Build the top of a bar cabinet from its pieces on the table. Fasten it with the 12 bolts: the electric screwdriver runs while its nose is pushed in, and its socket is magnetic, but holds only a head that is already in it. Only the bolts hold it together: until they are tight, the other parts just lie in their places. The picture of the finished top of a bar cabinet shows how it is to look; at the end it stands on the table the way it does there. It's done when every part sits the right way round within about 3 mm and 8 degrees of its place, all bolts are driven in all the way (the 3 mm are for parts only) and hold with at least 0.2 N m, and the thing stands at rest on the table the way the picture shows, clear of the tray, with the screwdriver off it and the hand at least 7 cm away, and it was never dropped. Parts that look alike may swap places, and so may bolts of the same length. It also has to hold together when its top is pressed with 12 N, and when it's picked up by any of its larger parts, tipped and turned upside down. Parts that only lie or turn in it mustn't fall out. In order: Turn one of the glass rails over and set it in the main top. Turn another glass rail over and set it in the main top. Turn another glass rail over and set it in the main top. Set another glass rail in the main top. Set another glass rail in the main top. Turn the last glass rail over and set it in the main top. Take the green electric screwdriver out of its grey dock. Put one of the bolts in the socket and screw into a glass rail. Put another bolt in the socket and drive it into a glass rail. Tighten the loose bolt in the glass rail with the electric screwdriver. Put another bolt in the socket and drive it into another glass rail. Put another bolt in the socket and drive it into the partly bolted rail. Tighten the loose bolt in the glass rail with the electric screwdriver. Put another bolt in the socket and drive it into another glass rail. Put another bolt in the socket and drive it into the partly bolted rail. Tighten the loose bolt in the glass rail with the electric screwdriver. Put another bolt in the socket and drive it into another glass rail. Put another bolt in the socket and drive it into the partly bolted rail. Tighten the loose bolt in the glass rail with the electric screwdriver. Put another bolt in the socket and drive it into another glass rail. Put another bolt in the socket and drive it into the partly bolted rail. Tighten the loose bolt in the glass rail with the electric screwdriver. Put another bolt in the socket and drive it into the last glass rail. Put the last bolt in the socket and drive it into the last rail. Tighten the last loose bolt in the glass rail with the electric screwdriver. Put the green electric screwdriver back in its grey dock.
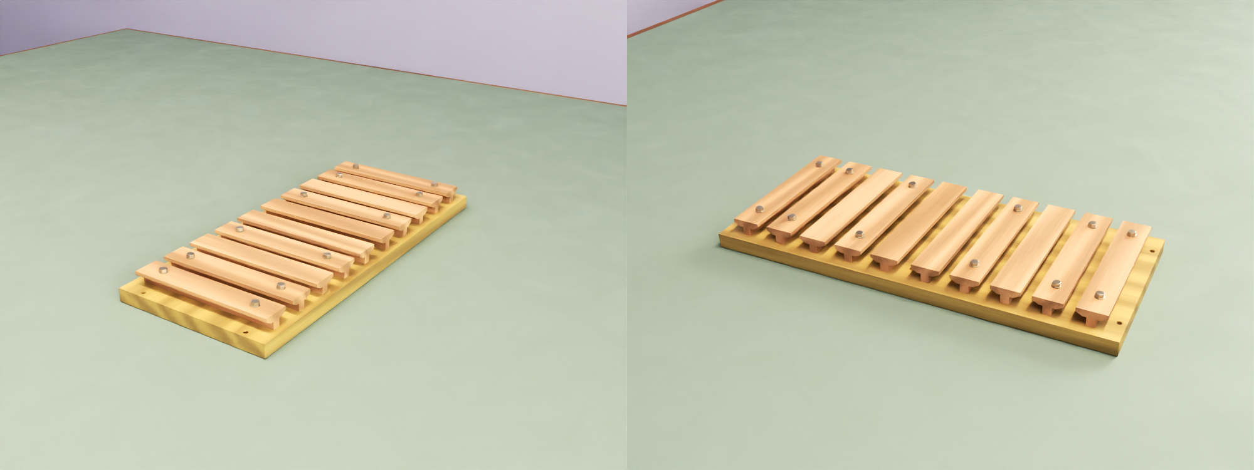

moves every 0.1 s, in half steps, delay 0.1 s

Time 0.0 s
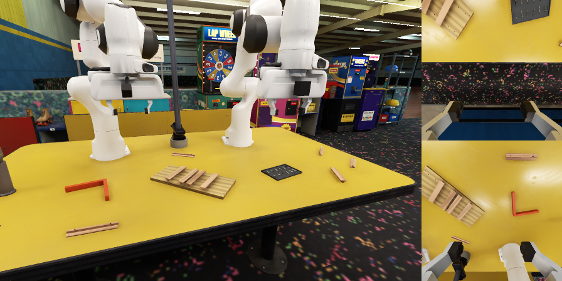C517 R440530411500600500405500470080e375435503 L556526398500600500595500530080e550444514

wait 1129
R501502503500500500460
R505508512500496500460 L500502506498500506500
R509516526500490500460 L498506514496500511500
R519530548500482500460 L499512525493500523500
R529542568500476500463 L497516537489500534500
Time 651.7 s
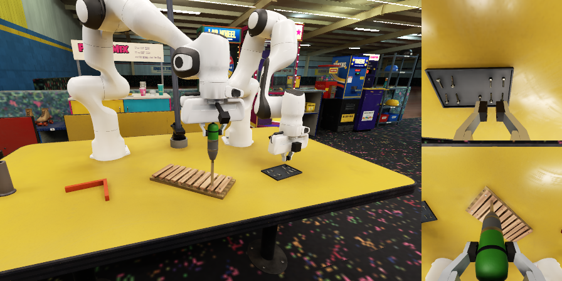C517 R503547413499600502405500470036e408449467 L585589461501600500588499547012e569444522

hold
hold
hold
hold
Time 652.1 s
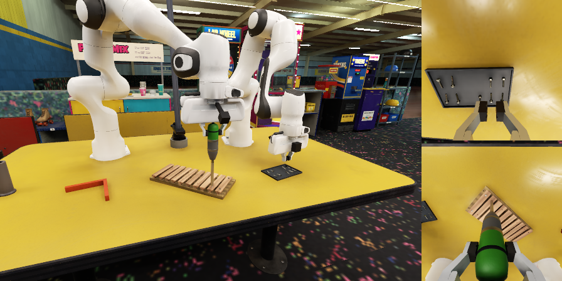C517 R503547412499600502405500470036e408449467 L585589461501600500588499547012e569444522

hold
hold
hold
hold
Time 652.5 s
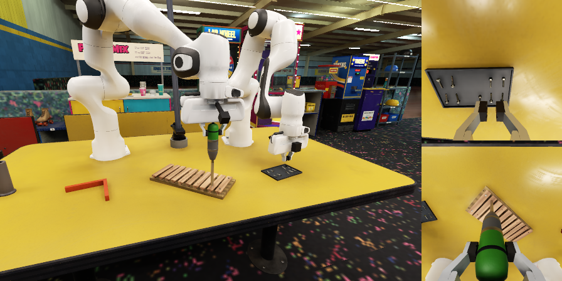C517 R503547413499600502405500470036e408449467 L585589461501600500588499547012e569444522

hold
hold
hold
hold
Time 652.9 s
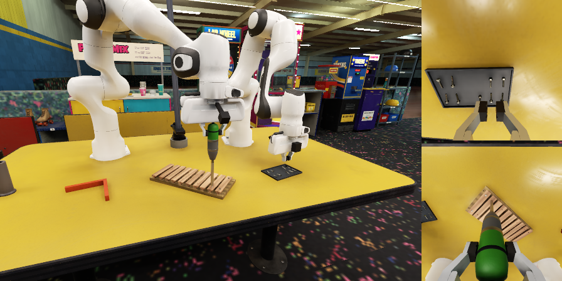C517 R503547412499600502405500470036e408449467 L585589461501600500588499547012e569444522

hold
hold
hold
hold
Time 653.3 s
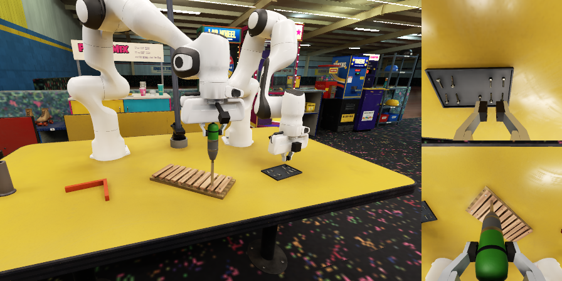C517 R503547412499600502405500470036e408449467 L585589461501600500588499547012e569444522

hold
hold
hold
hold
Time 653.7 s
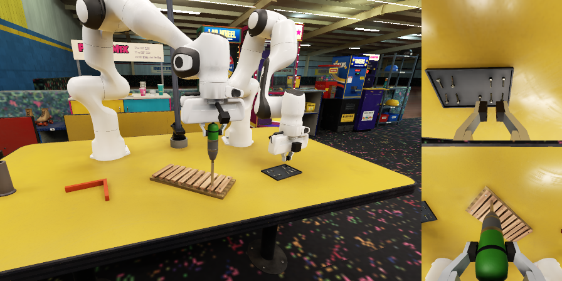C517 R503547412499600502405500470036e408449467 L585589461501600500588499547012e569444522

hold
hold
hold
hold
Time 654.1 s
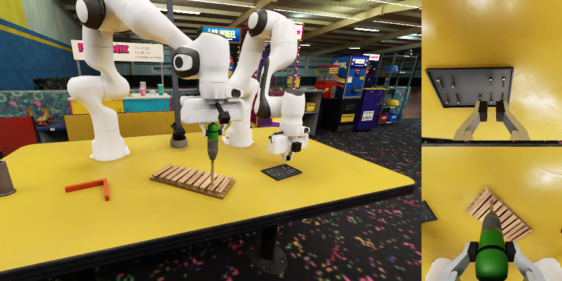C517 R503547413499600502405500470036e408449467 L585589461501600500588499547012e569444522

hold
hold
hold
hold
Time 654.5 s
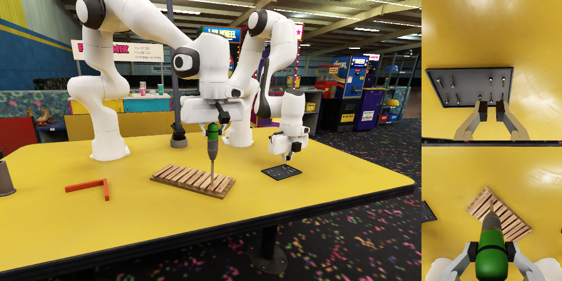C517 R503547412499600502405500470036e408449467 L585589461501600500588499547012e569444522

hold
hold
hold
hold
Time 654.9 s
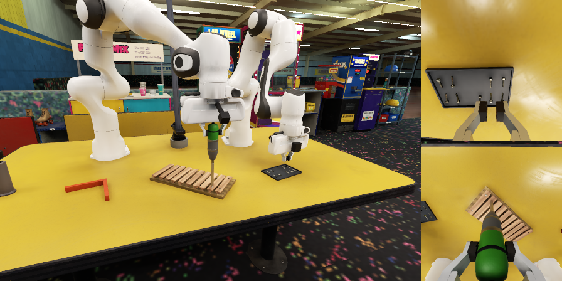C517 R503546413499600502405500470036e408449467 L585589461501600500588499547012e569444522

hold
hold
hold
hold
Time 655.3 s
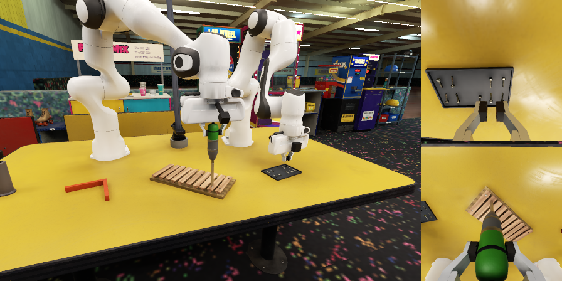C517 R503547412499600502405500470036e408449467 L585589461501600500588499547012e569444522

hold
hold
hold
hold
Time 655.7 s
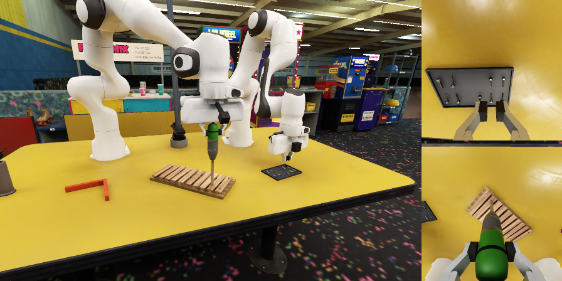C517 R503547412499600502405500470036e408449467 L585589461501600500588499547012e569444522

hold
hold
hold
hold
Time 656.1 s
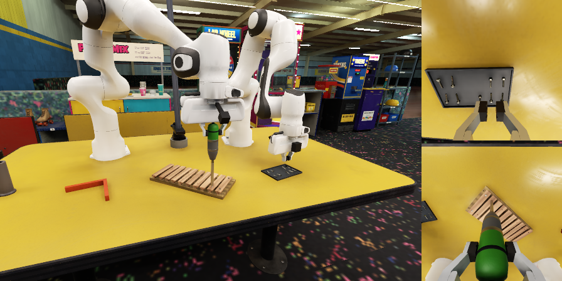C517 R503546412499600502405500470036e408449467 L585589461501600500588499547012e569444522

hold
hold
hold
hold
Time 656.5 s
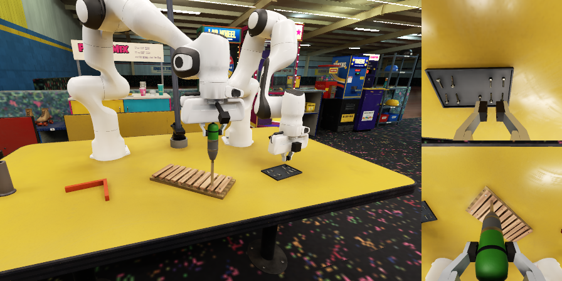C517 R503547412499600502405500470036e408449467 L585589461501600500588499547012e569444522

hold
hold
hold
hold
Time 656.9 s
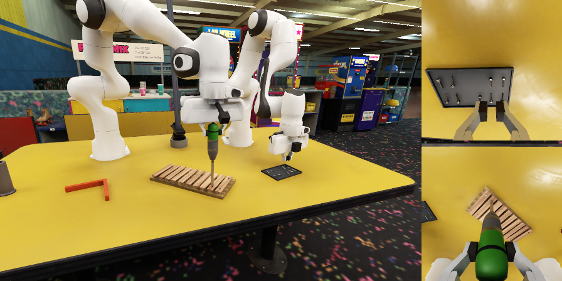C517 R503546413499600502405500470036e408449467 L585589461501600500588499547012e569444522

hold
hold
hold
hold
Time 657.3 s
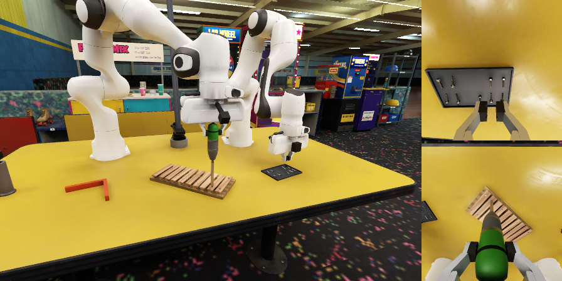C517 R503546413499600502405500470036e408449467 L585589461501600500588499547012e569444522

hold
hold
hold
hold
